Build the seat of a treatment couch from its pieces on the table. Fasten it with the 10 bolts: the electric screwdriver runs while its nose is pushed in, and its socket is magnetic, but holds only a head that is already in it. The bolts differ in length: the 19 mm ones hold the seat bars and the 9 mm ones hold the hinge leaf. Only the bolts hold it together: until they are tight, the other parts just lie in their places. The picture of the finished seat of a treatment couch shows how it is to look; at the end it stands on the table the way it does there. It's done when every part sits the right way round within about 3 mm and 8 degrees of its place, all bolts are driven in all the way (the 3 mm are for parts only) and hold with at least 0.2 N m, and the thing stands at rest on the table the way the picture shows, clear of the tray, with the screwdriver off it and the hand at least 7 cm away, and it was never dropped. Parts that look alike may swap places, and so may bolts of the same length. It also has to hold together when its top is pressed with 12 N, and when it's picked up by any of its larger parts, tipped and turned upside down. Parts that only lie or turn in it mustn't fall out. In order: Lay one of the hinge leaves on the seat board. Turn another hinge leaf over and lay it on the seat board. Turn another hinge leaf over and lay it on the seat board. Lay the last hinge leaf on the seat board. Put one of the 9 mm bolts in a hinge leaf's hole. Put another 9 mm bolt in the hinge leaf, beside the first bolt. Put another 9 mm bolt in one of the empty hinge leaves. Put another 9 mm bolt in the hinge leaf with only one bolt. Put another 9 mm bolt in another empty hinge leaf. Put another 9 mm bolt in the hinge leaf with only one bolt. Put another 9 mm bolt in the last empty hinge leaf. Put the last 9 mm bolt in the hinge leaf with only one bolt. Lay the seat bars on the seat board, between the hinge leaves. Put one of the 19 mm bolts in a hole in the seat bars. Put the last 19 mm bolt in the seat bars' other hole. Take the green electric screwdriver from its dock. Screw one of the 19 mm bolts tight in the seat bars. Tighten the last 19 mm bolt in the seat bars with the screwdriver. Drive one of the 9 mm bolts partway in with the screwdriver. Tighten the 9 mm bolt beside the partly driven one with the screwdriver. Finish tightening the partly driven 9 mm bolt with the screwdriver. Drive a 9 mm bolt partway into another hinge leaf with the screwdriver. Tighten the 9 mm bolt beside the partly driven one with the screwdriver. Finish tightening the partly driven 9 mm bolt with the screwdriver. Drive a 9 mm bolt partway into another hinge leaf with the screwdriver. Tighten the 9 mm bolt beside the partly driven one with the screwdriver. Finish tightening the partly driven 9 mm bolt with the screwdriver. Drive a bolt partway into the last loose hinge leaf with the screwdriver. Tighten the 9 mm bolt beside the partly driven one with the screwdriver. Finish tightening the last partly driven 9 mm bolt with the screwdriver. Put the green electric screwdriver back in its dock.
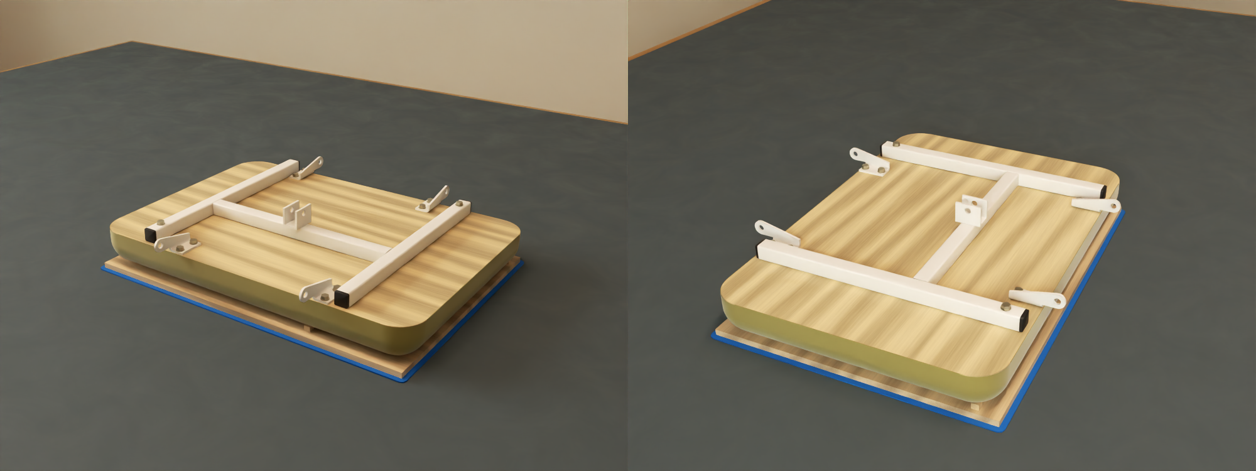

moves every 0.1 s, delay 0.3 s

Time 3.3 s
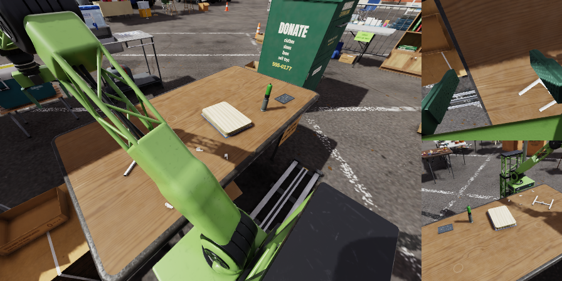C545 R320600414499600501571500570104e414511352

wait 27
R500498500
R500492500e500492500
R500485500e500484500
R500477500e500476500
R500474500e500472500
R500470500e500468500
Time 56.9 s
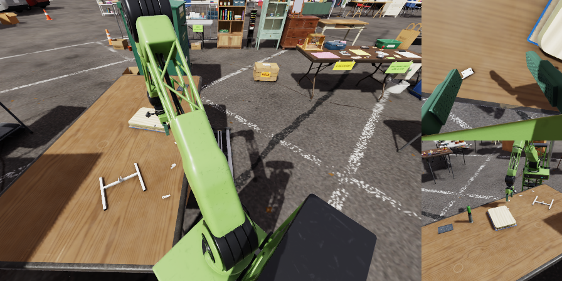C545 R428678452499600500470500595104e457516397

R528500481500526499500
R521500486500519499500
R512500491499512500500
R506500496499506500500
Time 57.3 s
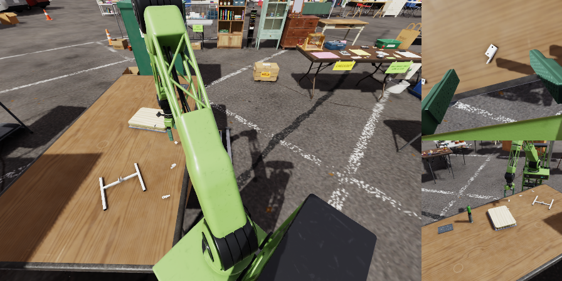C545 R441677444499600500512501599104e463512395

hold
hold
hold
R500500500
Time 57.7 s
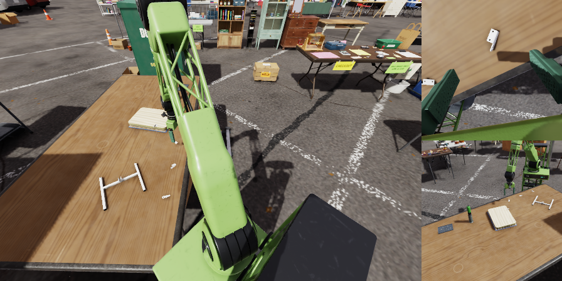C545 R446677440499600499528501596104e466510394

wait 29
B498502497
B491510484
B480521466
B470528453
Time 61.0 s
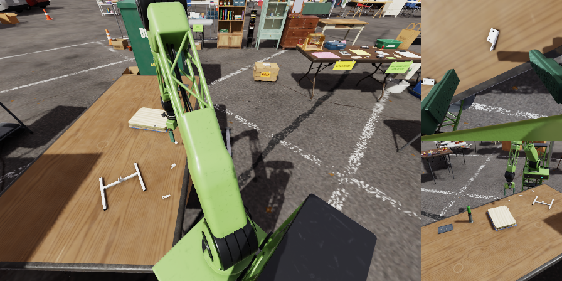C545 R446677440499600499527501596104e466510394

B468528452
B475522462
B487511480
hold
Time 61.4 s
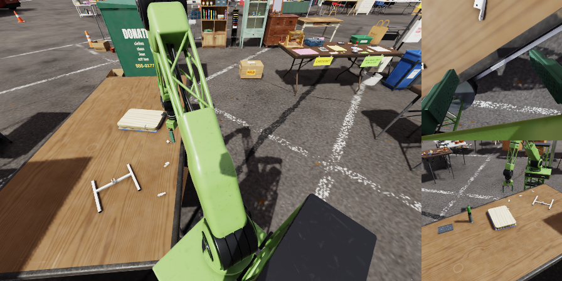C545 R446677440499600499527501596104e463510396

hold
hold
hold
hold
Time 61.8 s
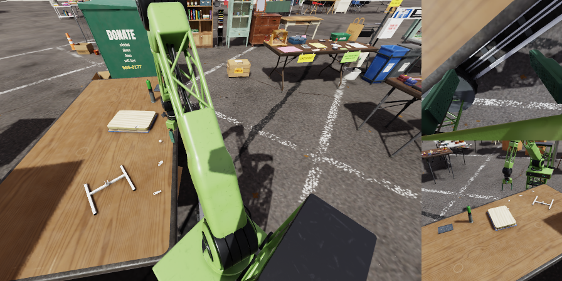C545 R446678440499600499527501596104e466510394

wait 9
R500500499
R500500498499502500500
R499500493497506501500
R497501486495511501500
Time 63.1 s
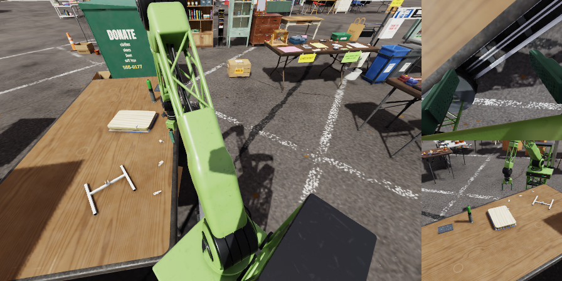C545 R446677440499600499527501596104e466510394

R494502477492518502460
R491502469488524502460
R488503465485529503460
R484503463484531503460
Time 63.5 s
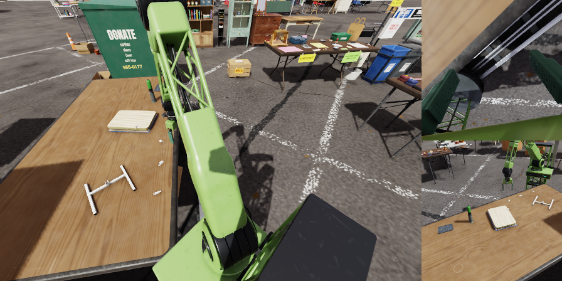C545 R445678437498600495536505593104e466510394

R482503464483532504460
R479502466482533504469
R476502470482533504500
R473502473482532504500
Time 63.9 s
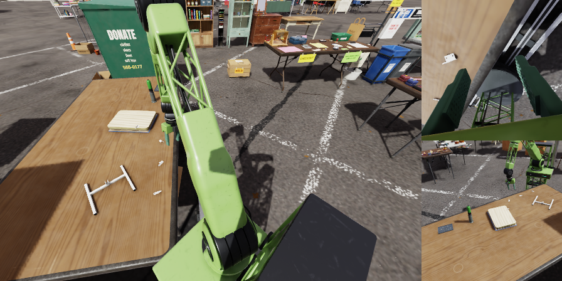C545 R439679420488596476572525564050e465511395

R472501478481532504500
R471501483481532504500
R471501488482532504500
R470501493482532504500
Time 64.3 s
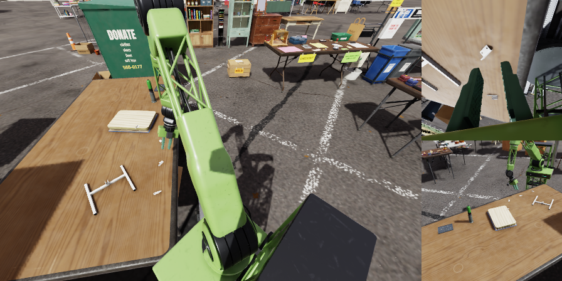C545 R429680408468587463590540515026e463516399

R471502500482533505500
R472503505483533505500
R475503511483533505500
R476504517484534505500
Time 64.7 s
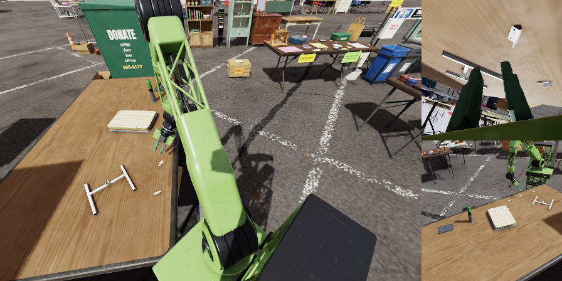C545 R416680403446575462583541462026e461521404

R480506524485534506500
R484507529487534506500
R490507533488535506500
R495507537489535506500
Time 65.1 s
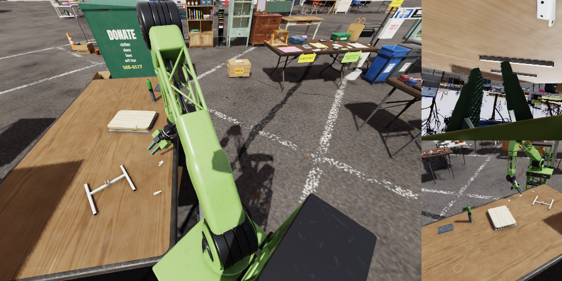C545 R405682408426563477551530419026e458529410

R501508541490536507500
R508509544492536507500
R515508544493536507500
R521508543495535506500
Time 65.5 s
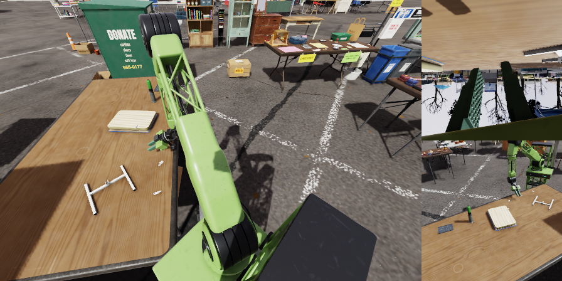C545 R401684420417556502509518402026e457534414

R523507537496530505500
R521506528498524504500
R516505519499517503500
R508503510500510501500
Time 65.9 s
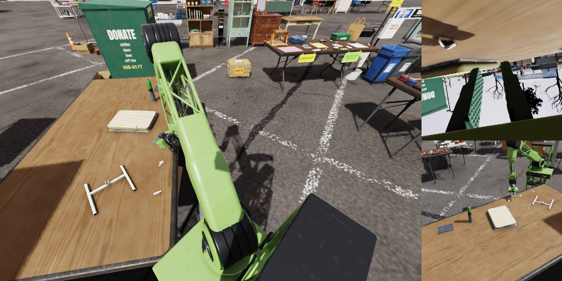C545 R406688438422550538458505409026e455541418

R504501505
R501500502500502500500
hold
hold
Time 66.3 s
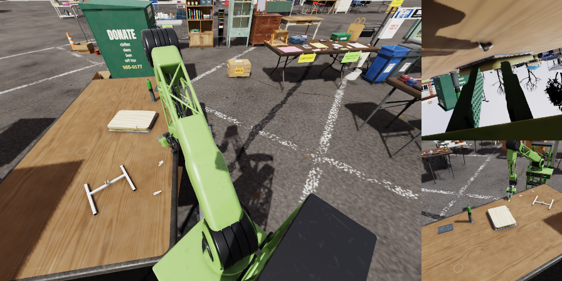C545 R413690447432548556437500423026e453545420

hold
hold
hold
hold
hold
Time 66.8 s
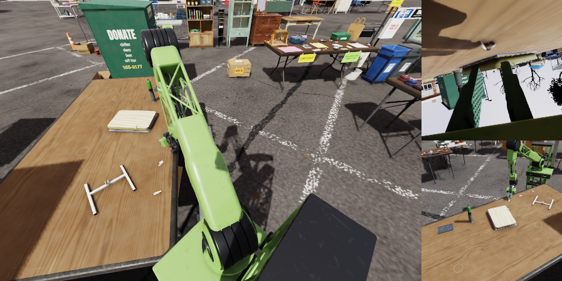C545 R413690447433548557435500424026e453545420

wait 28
R500501500
R500502500500500500486
R500506500
R501510500
R501512500
R501511500
R500509500
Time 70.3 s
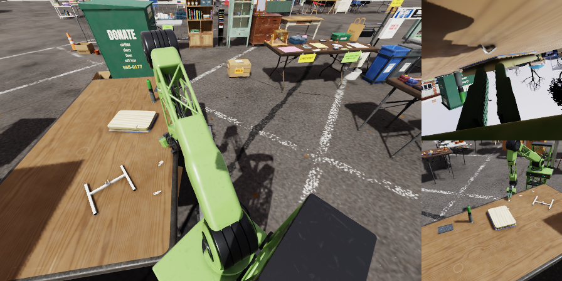C545 R413692447433548557435500424012e452547421

R500508501
R500506500
R500504500
hold
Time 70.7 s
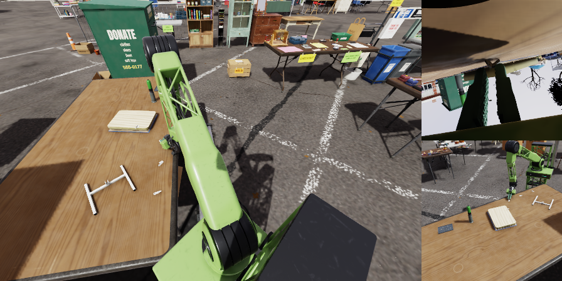C545 R413696448433548557435500424012e451551423

hold
R500500500500500500488
hold
hold
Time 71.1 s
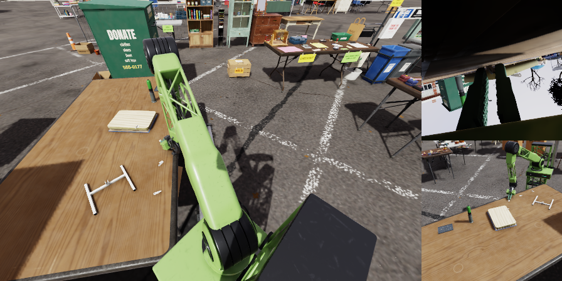C545 R413697448433548557435500424012e451553424

hold
hold
hold
hold
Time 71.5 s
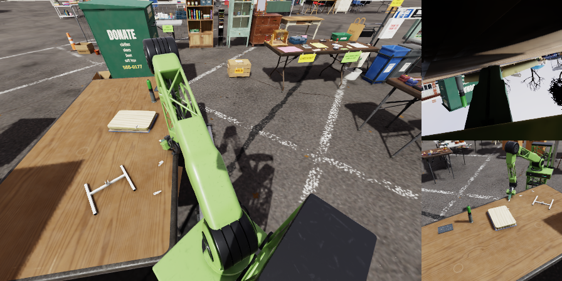C545 R413697448433548557435500424001e451553424

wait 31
R500497500
R500494500
R497490499502497500500
R492488499504494499500
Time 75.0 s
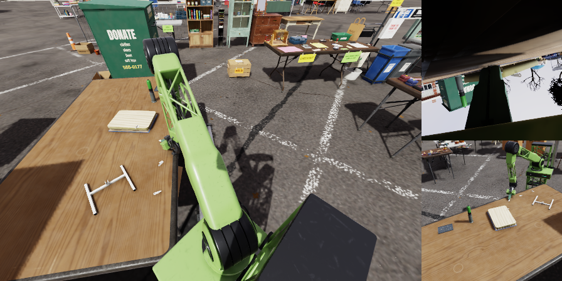C545 R413697448433548557435500424000e451552424

R483486498508488497500
R475485496513481496500
R470486494518476496500
R467488492521473496500
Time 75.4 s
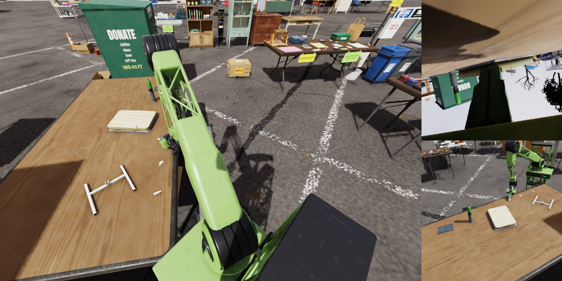C545 R409692447429546554443507418000e452548422

R466490489523471497500
R468491487524471498500
R472491486525471499500
R475491485526472500500
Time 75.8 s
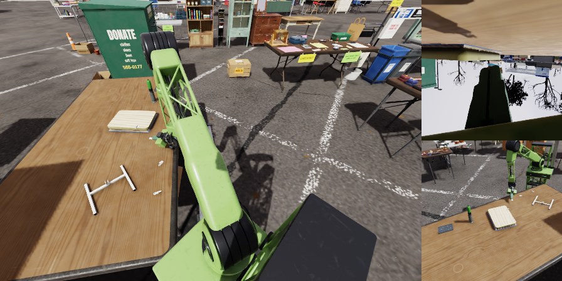C545 R396687444414537536477536409000e451548421

R479492484526472501500
R481494483526472502500
R485496483526473503500
R488499483527474505500
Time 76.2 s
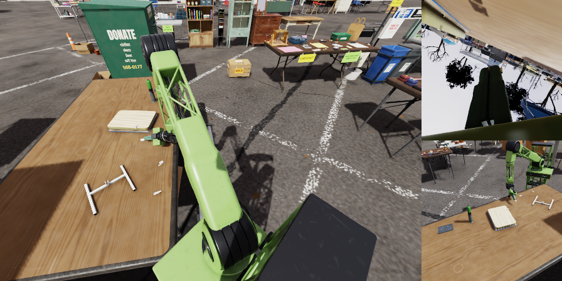C545 R385684437405529511512568427000e450550422

R491500483527474506500
R494501483526474507500
R497501484526474508500
R500503485526475509500
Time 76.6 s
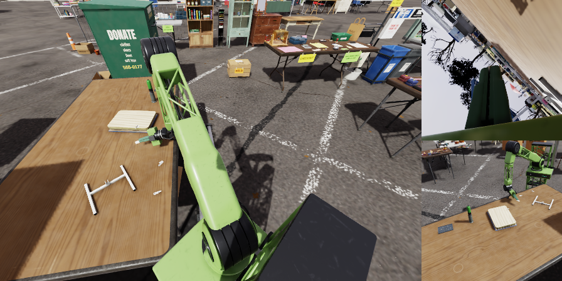C545 R380683430404524484528590468000e449553424

R502503486526475510500
R505503487525475511500
R507503488525474512500
R510503490524474513500
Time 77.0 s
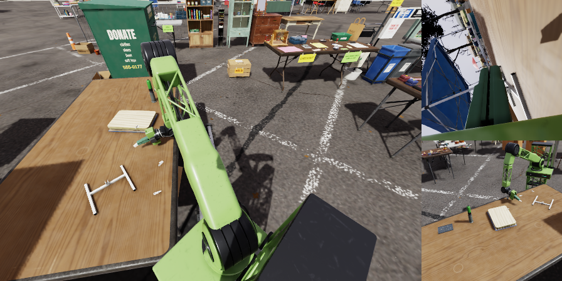C545 R380684425411523461521597509000e448556425

R512503493523474513500
R514503495523474514500
R516504498522474515500
R518504501521474515500
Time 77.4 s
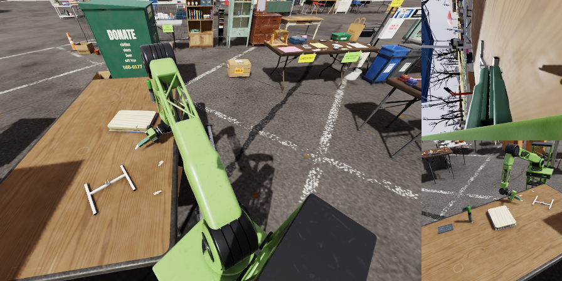C545 R384685420428527436487586550000e447558425

R520504504520473515500
R520504506520472515500
R521505510519471516500
R523505514517471516500
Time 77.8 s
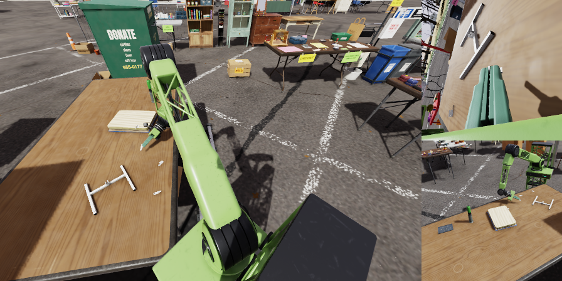C545 R392687421449535421448560561000e446559425

R524506518516470515500
R524506522515469515500
R524507524514469514500
R524509527512470513500
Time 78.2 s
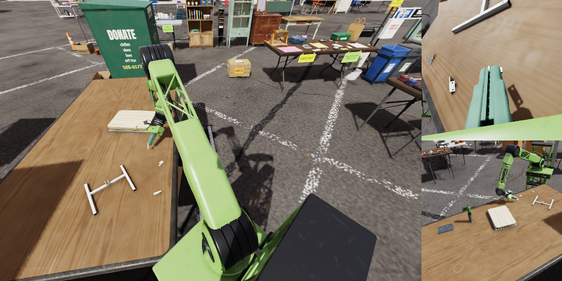C545 R401689426475547416414529542000e445559425

R520509525510474511500
R516509521508480508500
R510506513505487505500
R505503507502493502500
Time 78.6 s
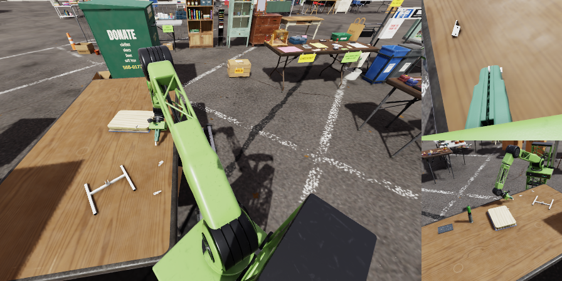C545 R410691436498558419401508508000e444561425

R502501503501497501500
hold
hold
hold
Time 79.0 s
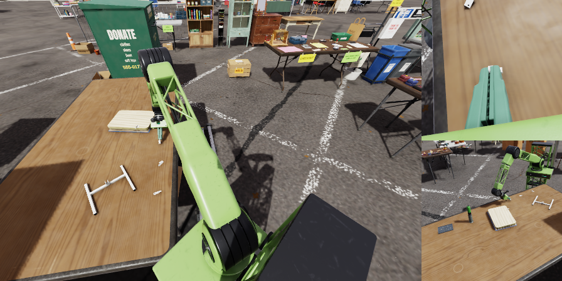C545 R413693441508563423400501491000e443562426

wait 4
R500501500
R500503500
R500504501501500500500
R499504503502500500500
R499503505504500500500
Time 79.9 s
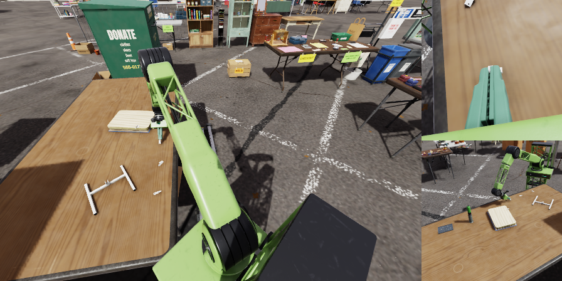C545 R413694441508564423400501491000e443562426

R499504508507500500500
R499505509511500501500
R499506509515500501500
R499506509518500501500
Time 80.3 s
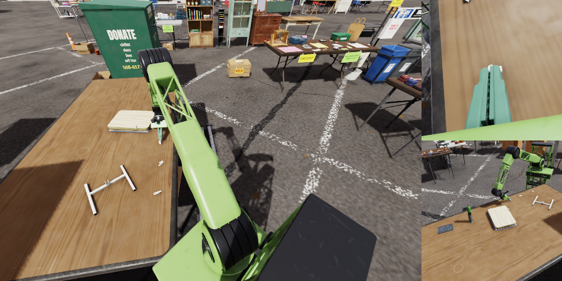C545 R413695443508567426400501491001e443562425

R499506508520500502500
R500506508520500502500
R500506508520500502500
R500507508521500501500
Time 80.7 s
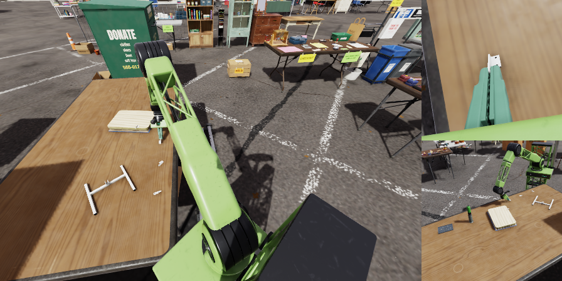C545 R413697446506582444400501491001e443553420

R500506507521500501500
R499507506520500501500
R500508505520500501500
R500507504520500501500
